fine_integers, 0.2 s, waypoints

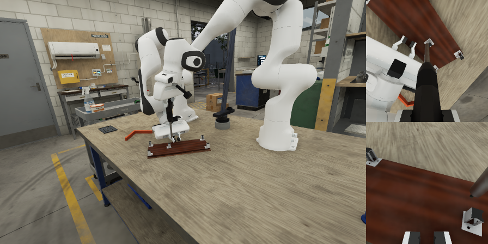R 387 -21 797, 22 80 -56, 97 -26 1, 14. L 435 6 1006, 8 -22 -97, 95 30 1, 28. Camera 923 667 1168, -62 -72 -30, -74 67 -7
38743,-2130,79672,-18740,-14418,-10005,1393,43521,556,100634,17346,23708,-1992,2827

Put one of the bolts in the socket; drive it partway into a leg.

38757,-2159,79276,-18752,-14416,-9992,1393,43547,-1737,99326,17792,23359,-2136,4
